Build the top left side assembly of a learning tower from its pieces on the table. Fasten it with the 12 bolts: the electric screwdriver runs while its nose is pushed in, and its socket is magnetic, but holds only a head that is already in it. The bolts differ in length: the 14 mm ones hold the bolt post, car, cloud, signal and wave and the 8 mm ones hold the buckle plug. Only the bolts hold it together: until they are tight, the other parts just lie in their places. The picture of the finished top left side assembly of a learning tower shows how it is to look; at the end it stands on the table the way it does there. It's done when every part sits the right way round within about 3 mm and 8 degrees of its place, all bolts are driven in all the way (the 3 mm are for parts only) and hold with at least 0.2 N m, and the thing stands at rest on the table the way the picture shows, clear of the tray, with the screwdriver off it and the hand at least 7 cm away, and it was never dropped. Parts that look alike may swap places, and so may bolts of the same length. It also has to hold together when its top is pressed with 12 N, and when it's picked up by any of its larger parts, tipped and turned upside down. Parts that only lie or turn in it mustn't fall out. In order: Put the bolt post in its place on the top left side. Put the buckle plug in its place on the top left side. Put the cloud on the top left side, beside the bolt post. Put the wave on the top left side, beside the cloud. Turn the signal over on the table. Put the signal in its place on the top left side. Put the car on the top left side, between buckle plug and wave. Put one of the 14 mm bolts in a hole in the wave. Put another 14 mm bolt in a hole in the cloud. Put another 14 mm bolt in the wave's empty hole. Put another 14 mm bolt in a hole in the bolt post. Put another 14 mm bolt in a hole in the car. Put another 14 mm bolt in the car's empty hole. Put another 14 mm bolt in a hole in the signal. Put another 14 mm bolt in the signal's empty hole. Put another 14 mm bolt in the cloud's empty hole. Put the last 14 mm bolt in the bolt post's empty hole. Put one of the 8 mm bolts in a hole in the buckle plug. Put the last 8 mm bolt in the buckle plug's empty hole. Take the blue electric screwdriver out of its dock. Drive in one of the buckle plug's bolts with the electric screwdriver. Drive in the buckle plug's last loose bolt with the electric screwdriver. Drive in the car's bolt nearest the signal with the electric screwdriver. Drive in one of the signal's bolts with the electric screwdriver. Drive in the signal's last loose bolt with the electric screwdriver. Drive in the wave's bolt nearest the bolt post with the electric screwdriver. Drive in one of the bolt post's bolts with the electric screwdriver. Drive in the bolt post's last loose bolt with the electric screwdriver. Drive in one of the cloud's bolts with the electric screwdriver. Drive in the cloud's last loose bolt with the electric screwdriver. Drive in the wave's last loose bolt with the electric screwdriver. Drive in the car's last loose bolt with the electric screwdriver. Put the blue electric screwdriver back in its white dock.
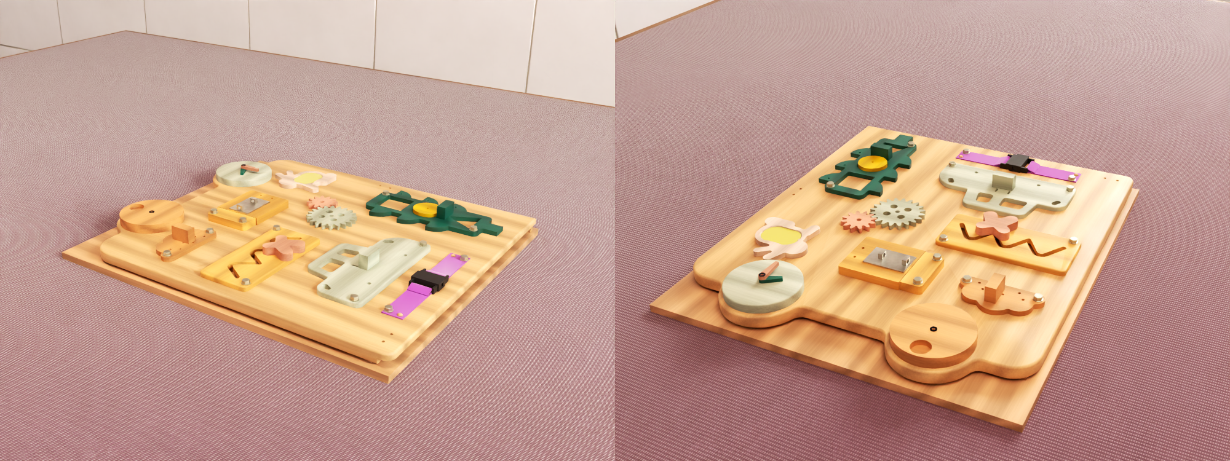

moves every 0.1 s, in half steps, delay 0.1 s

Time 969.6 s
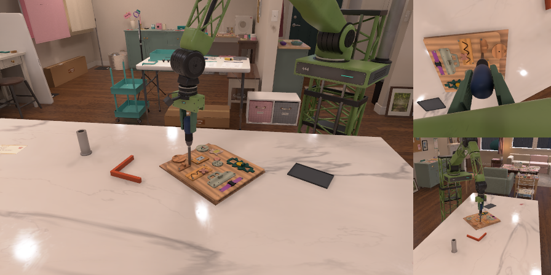C527 R485609471498600499420499560034e540451511

hold
R501508502
hold
hold
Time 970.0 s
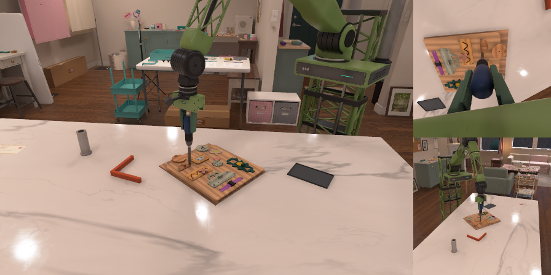C527 R485609471498600499420499560034e540451511

hold
R501510502
hold
hold
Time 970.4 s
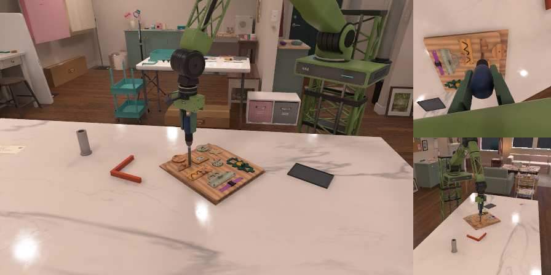C527 R485609471498600499420500560034e540451511

hold
hold
hold
hold
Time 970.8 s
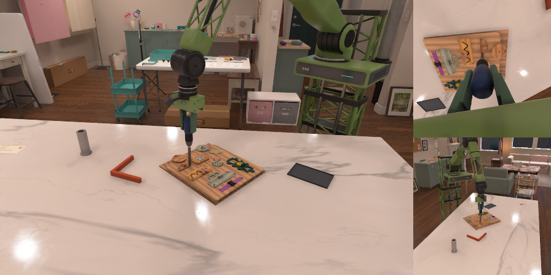C527 R485609471498600499420499560034e540451511

hold
R501510502
hold
hold
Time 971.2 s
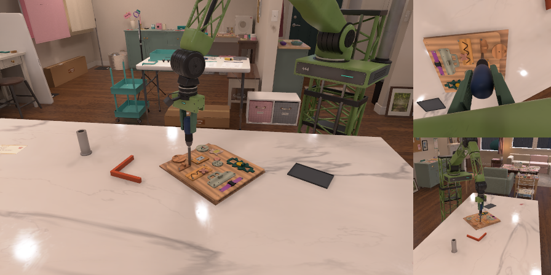C527 R485609471498600499420500560034e540451511

hold
hold
hold
hold
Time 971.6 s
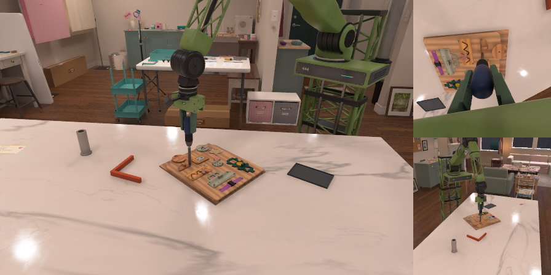C527 R485609471498600499420500560034e540451511

hold
hold
hold
hold
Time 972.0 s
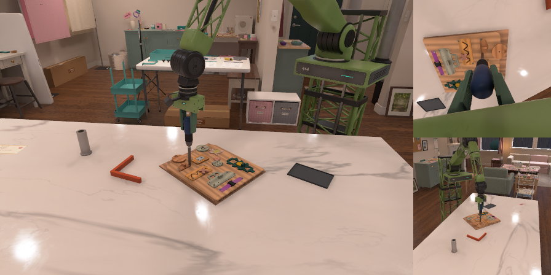C527 R485609471498600499420500560034e540451511

hold
hold
hold
hold
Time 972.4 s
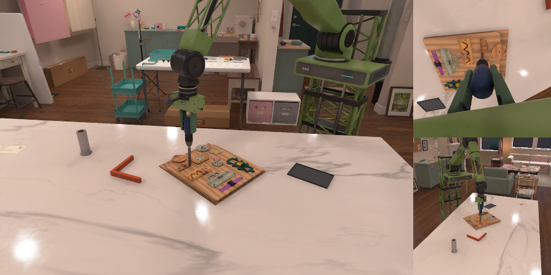C527 R485609471498600499420500560034e540451511

hold
hold
hold
hold
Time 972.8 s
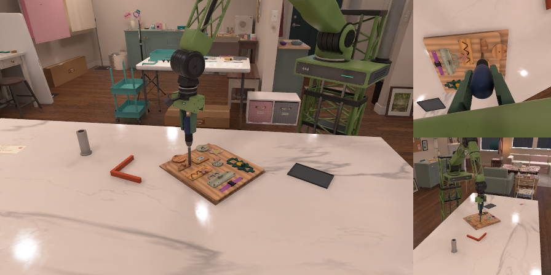C527 R485609471498600499420500560034e540451511

hold
hold
hold
hold
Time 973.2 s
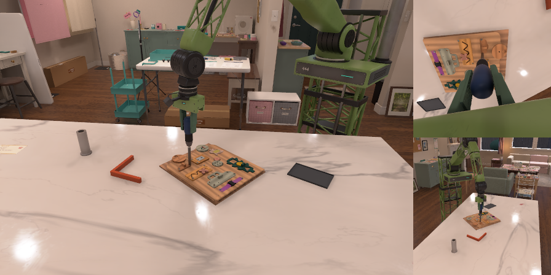C527 R485609471498600499420500560034e540451511

hold
hold
hold
hold
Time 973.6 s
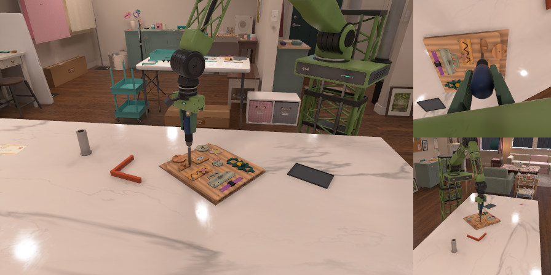C527 R485609471498600499420500560034e540451511

R501500502
R500490500
R498476501
R492466496
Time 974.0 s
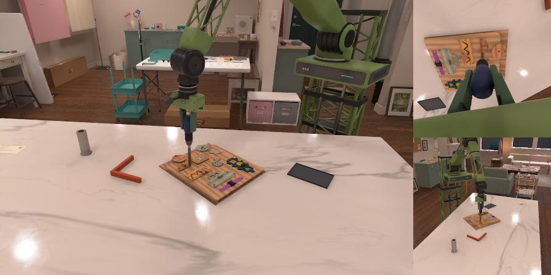C527 R485608471499600499420500560034e540450511

R483462485
R475474473
R468484466
R468488466
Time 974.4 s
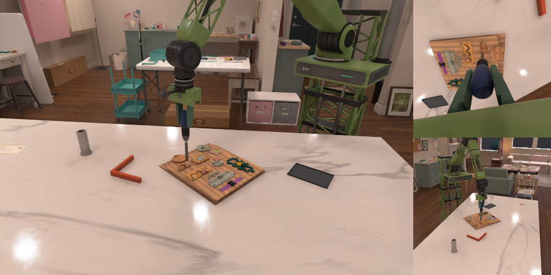C527 R481601467499600499420500560034e541450511

R473492475
R482496483
hold
hold
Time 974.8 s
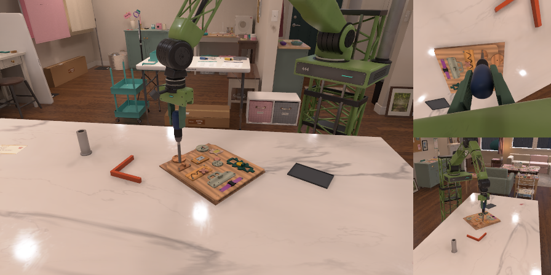C527 R475600462499600499420500560034e540452510

hold
hold
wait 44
R500502500
R497508499
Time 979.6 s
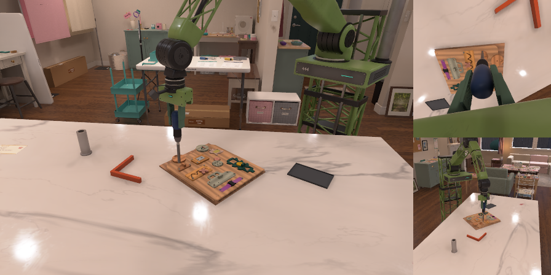C527 R475600462499600499420500560034e540452510

R497516499
R497520499
R500520500
R500516500
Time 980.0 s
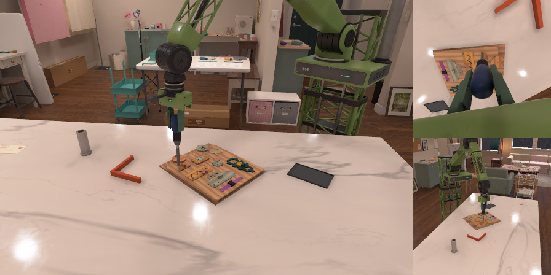C527 R475605462499600499420500560034e538455509

R500512500
R500508500
R500504500
R500504500
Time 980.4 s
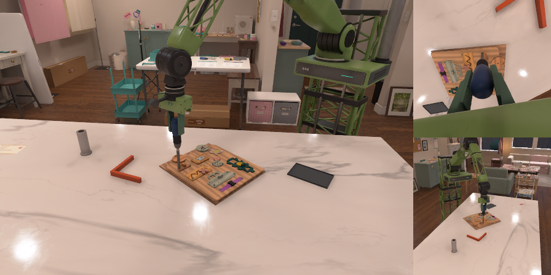C527 R475607462499600499420500560034e537457508

hold
hold
hold
R500502500
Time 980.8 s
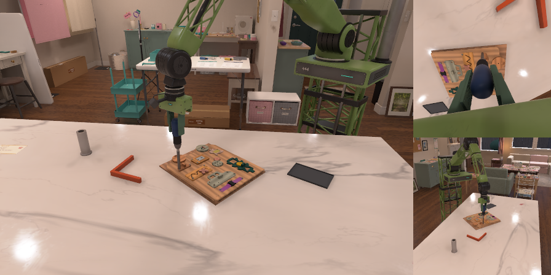C527 R475607462500600499420500560034e537457508

R502504499
R502508499
R499510498
hold
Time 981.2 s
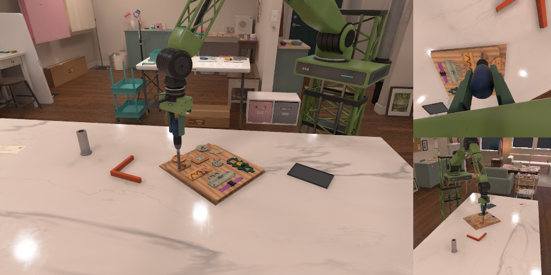C527 R475607462499600499420500560034e537458508

R500506500
R500508500
hold
hold
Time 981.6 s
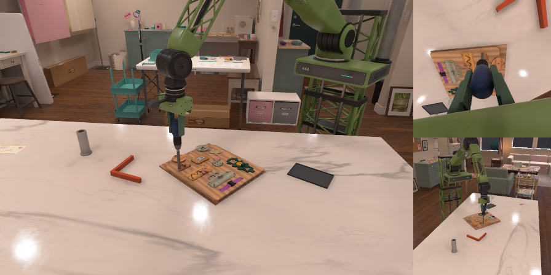C527 R475608462499600499420500560034e537458508

R500508500
hold
hold
R500508500
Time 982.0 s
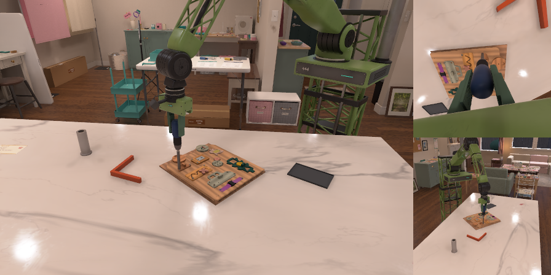C527 R475608462499600499420500560034e537458508

hold
hold
R500508500
hold
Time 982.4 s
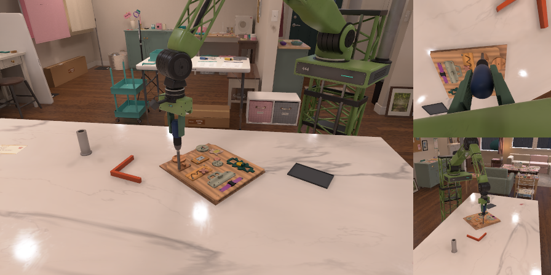C527 R475608462499600499420500560034e537458508

R500510500
hold
hold
hold
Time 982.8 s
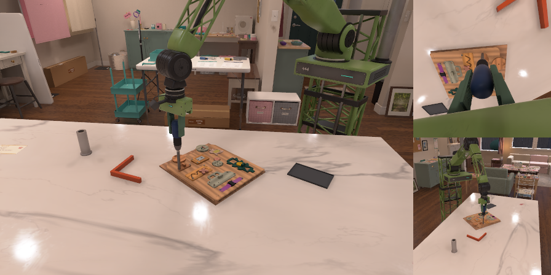C527 R475608462499600499420500560034e537458508

hold
hold
R500510500
hold
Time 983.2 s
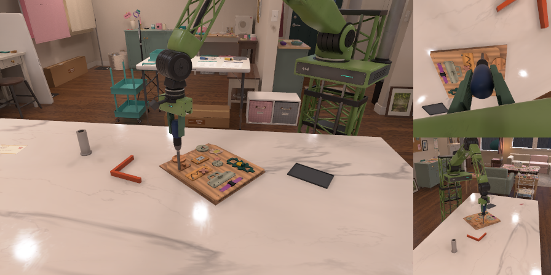C527 R475608462499600499420500560034e537458508

hold
hold
hold
hold
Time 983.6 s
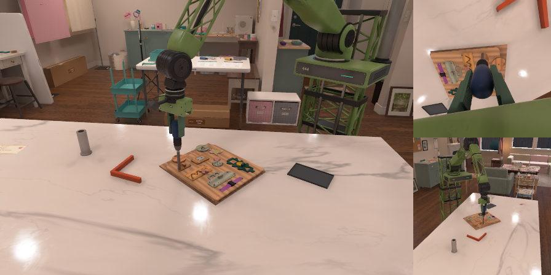C527 R475609462499600499420500560034e537458507

hold
R500510500
hold
hold
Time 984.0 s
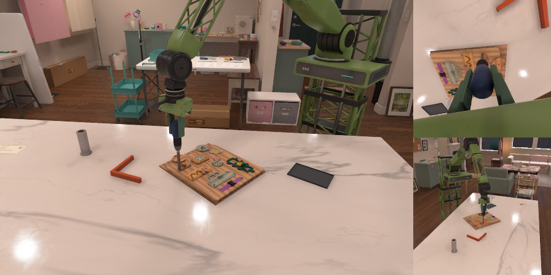C527 R475609462499600499420500560034e537458507

hold
hold
R500510500
hold
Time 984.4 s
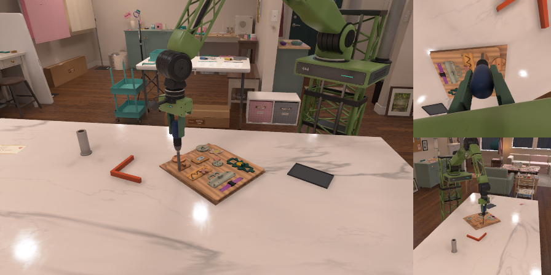C527 R475609462499600499420500560034e537458507

hold
hold
hold
R500510500
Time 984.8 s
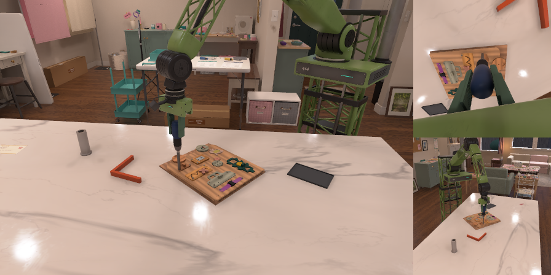C527 R475609462499600499420500560034e537459507

hold
hold
hold
hold
